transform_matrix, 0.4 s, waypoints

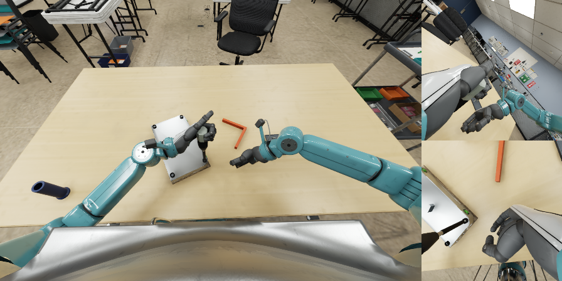R 344 -75 857, -29 91 -30, 31 -21 -93, 4, tips 18 34 106, 18 61 108, 7 43 74. L 369 -32 999, -33 -94 7, -94 34 1, 0, tips 66 -95 80, 21 -44 79, 5 -42 77. Base. Head -1 58. Camera 131 -1 1368, 53 -1 -85, -2 -100 0
right matrix: 0.907 0.308 -0.285 0.344 0.357 -0.207 0.911 -0.075 0.222 -0.928 -0.298 0.857; gripper: 0.004; thumb: 0.018 0.034 0.106; index: 0.018 0.061 0.108; middle: 0.007 0.043 0.074
left matrix: 0.036 -0.942 -0.334 0.369 0.064 0.336 -0.940 -0.032 0.997 0.013 0.072 0.999; gripper: 0.000; thumb: 0.066 -0.095 0.080; index: 0.021 -0.044 0.079; middle: 0.005 -0.042 0.077
base: 0.000 0.000 0.000
head: -0.022 1.007

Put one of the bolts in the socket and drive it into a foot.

right matrix: 0.907 0.309 -0.285 0.344 0.357 -0.207 0.911 -0.075 0.222 -0.928 -0.298 0.857; thumb: 0.017 0.033 0.106
left matrix: 0.034 -0.942 -0.334 0.369 0.059 0.335 -0.940 -0.033 0.998 0.012 0.067 0.996; thumb: 0.065 -0.095 0.080; index: 0.022 -0.045 0.074; middle: 0.006 -0.043 0.071
